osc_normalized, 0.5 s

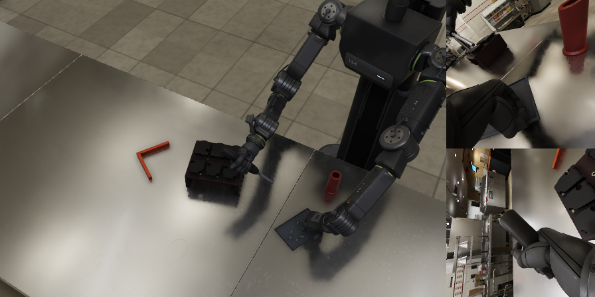R 733 -49 226, 73 64 24, 62 -45 -65, 0, tips 29 54 85, 17 30 60, 5 28 59, -7 25 56, -18 24 54. L 600 188 0, -12 5 -99, -6 100 6, 0, tips 15 -33 90, 16 -44 91, 6 -37 62, -8 -34 55, -18 -33 50. Base. Camera 1361 515 1326, -45 -46 -76, -71 71 0

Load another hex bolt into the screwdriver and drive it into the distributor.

[0.000, 0.000, 0.000, 0.000, 0.000, 0.000, 1.00, -0.001, 0.007, -0.002, 0.000, 0.000, 0.000, 0.000, 0.000, 0.000, 0.000, 0.000, 0.000, 0.000, 0.000, 0.000, 0.001, -0.002, 0.004, 0.000, 0.000, 0.000, 1.00, 0.006, -0.017, -0.016, 0.007, 0.021, -0.017, 0.000, 0.001, -0.021, 0.000, 0.000, -0.022, 0.003, -0.004, -0.020, 0.000, 0.000, 0.000]
